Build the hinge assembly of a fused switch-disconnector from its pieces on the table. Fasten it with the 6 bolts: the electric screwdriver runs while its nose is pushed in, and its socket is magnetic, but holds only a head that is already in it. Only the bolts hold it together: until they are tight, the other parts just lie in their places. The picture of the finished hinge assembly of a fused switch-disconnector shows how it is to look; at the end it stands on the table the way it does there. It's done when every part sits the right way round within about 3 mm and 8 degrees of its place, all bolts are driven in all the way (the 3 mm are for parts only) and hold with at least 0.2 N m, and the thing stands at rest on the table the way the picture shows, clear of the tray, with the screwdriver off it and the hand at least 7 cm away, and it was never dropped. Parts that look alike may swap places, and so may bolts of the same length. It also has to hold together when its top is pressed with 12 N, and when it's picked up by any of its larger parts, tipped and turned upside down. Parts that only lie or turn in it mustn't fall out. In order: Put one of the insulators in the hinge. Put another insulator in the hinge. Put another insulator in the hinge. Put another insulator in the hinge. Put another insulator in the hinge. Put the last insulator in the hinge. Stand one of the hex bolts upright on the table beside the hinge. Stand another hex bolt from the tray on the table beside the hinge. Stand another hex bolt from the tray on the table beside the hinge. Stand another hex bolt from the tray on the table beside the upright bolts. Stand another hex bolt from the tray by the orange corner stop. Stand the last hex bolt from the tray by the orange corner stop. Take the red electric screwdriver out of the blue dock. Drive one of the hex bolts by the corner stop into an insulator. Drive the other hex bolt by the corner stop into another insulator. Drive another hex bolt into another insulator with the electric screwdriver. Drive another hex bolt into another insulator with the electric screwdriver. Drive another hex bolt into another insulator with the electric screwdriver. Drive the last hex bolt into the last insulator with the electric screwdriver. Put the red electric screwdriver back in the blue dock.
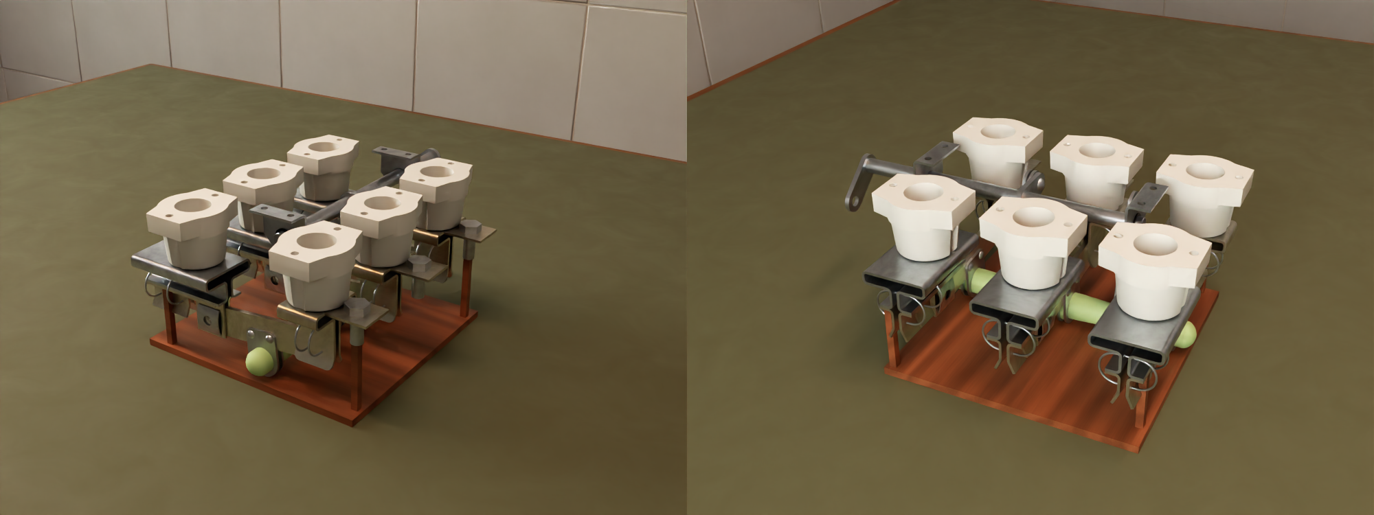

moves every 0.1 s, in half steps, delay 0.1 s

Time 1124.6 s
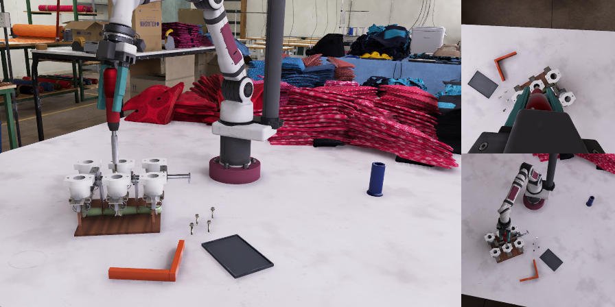C517 R435550484486597478413499549035

R501540498
R502528501
R501518503
R499512502
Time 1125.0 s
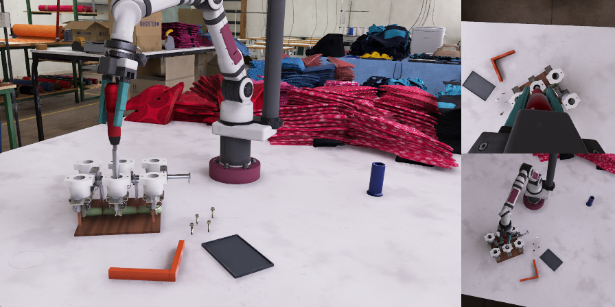C517 R435558484486597478413499549035

R500508500
R500508500
R501508498
R500504500
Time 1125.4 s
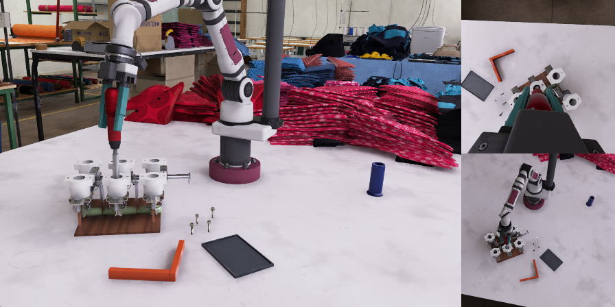C517 R435560484486597478413499549035

hold
hold
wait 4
R500502500
R500508500
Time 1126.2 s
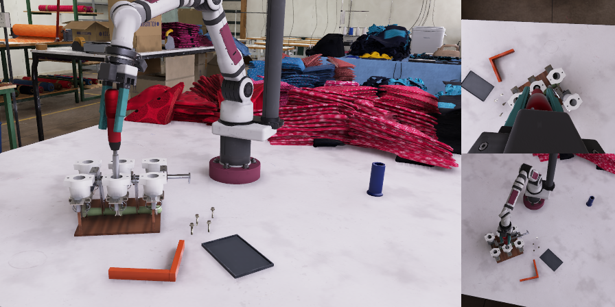C517 R435561484486597478413499549035

R500512500
R500514500
R500514500
R500512500
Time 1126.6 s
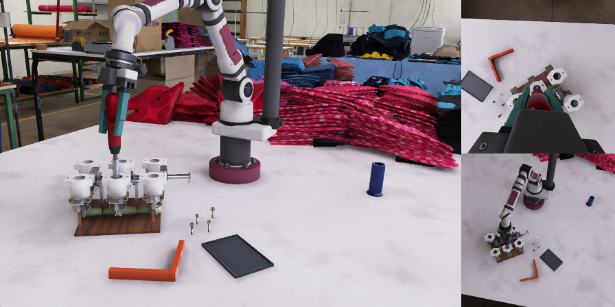C517 R435563484486597478413499549035

R500512500
R500512500
R500510500
hold
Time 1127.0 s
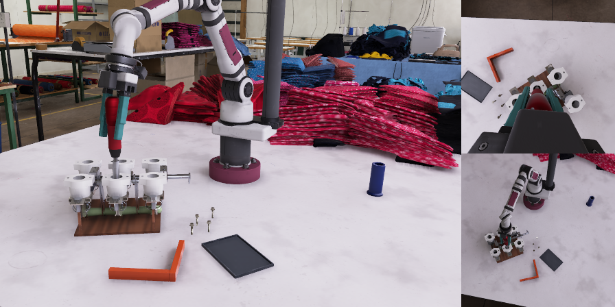C517 R435565484486597478413499549035

R500510500
hold
hold
hold
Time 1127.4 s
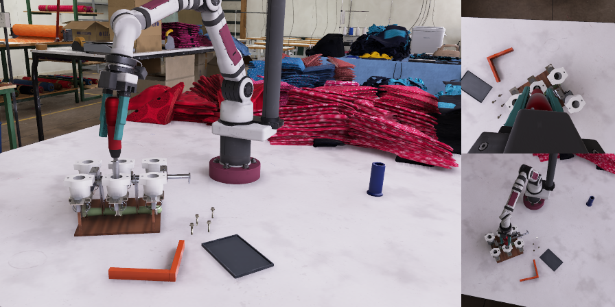C517 R435565484486597478413499549035

hold
R500510500
hold
hold
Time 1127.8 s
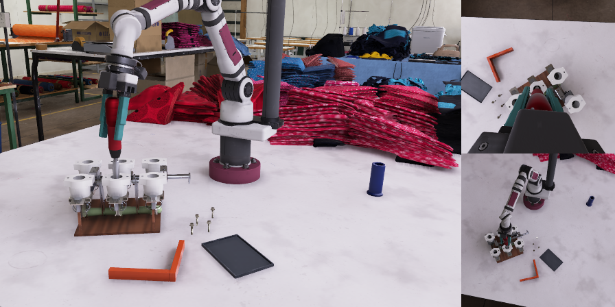C517 R435565484486597478413499549035

hold
hold
hold
R500508500
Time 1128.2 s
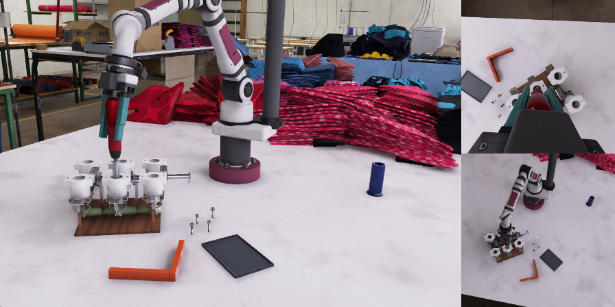C517 R435566484486597478413499549035

hold
R500508500
hold
hold
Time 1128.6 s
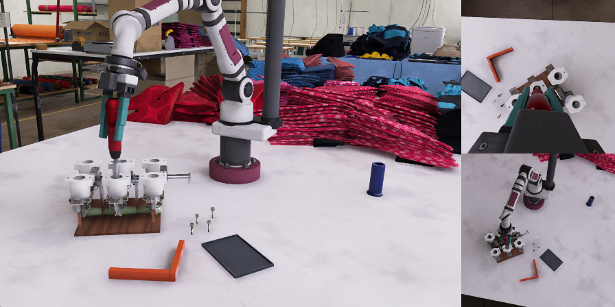C517 R435566484486597478413499549035

hold
R500508500
hold
R500508500
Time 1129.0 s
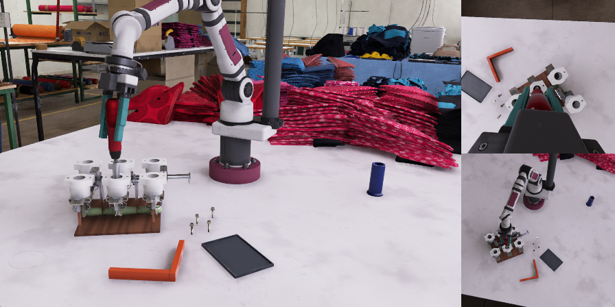C517 R435566484486597478413499549035

hold
hold
hold
hold
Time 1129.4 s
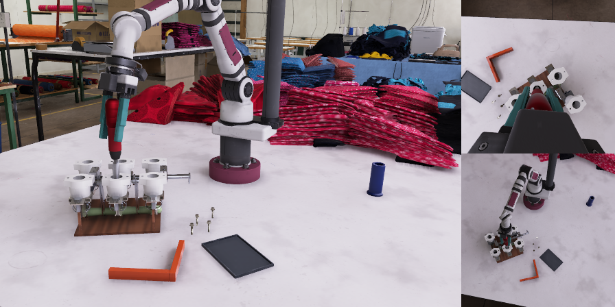C517 R435566484486597478413499549035

R500508500
hold
hold
hold
